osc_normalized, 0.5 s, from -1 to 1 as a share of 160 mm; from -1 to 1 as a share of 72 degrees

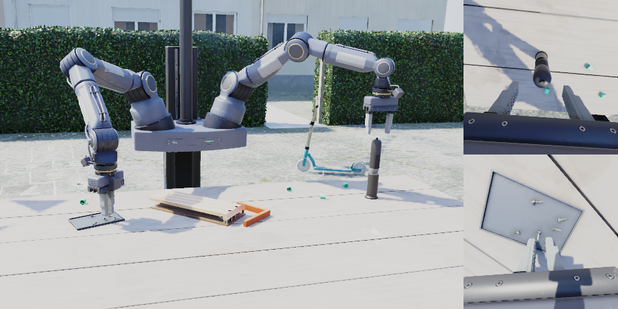R 532 -336 35, 0 0 -100, -75 67 0, 15. L 487 616 254, 0 0 -100, 0 -100 0, 68. Base. Camera 1902 -309 538, -94 25 -23, 25 97 2

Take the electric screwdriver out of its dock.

[0.000, 0.000, 0.000, 0.000, 0.000, 0.000, 0.73, 0.003, -0.006, -0.327, 0.000, -0.002, 0.000, -0.07, 0.000, 0.000, 0.000]
